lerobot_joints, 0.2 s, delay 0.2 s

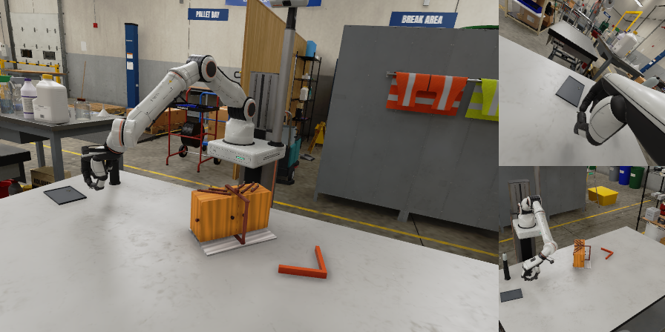R joints -2 56 72 150 -78 -33, 751 -145 69, 5 -16 -99, -5 -99 16, 0, tips 25 55 154, 26 77 156, 9 62 100, -14 58 89, -30 56 81. Torso joints 532. Base. Camera 1247 837 503, -81 -51 -30, -56 82 10
{"j1.pos": -2.3, "j2.pos": 56.0, "j3.pos": 72.0, "j4.pos": 149.8, "j5.pos": -77.5, "j6.pos": -33.4, "grip.pos": 0, "thumb_x.pos": 24.5, "thumb_y.pos": 55.3, "thumb_z.pos": 154.2, "index_x.pos": 26.2, "index_y.pos": 76.9, "index_z.pos": 156.4, "middle_x.pos": 9.3, "middle_y.pos": 61.6, "middle_z.pos": 100.4, "ring_x.pos": -14.1, "ring_y.pos": 57.8, "ring_z.pos": 89.5, "little_x.pos": -30.3, "little_y.pos": 56.3, "little_z.pos": 81.1, "t1.pos": 531.7, "forward.pos": 0.0, "left.pos": 0.0, "turn_left.pos": 0.0}

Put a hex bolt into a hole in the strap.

{"j1.pos": -10.0, "j2.pos": 49.3, "j3.pos": 78.9, "j4.pos": 149.9, "j5.pos": -79.5, "j6.pos": -43.3, "grip.pos": 0, "thumb_x.pos": 24.6, "thumb_y.pos": 55.9, "thumb_z.pos": 153.9, "index_x.pos": 26.1, "index_y.pos": 76.3, "index_z.pos": 156.0, "middle_x.pos": 9.2, "middle_y.pos": 61.6, "middle_z.pos": 100.6, "ring_x.pos": -14.1, "ring_y.pos": 57.8, "ring_z.pos": 89.3, "little_x.pos": -30.2, "little_y.pos": 56.4, "little_z.pos": 81.1, "t1.pos": 531.7, "forward.pos": 0.0, "left.pos": -0.1, "turn_left.pos": 0.0}
